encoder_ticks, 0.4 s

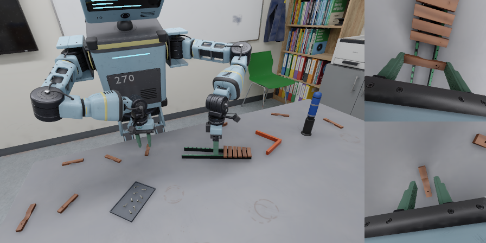R joints 98 17 -108 116 68 -77 -58, 320 -26 55, 0 0 -100, -30 -95 0, 36. L joints 106 50 -112 103 79 -65 117, 465 277 54, 1 0 -100, 87 -49 1, 82. Torso joints 450. Base. Camera 1097 -61 585, -84 25 -49, 32 95 -7
3161,2238,823,3372,2823,1171,1386,36,3251,2619,777,3223,2945,1306,3375,82,450,0,0,2048

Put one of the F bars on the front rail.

3136,2230,806,3339,2798,1189,1375,36,3239,2612,776,3211,2938,1316,3374,73,450,0,0,2048
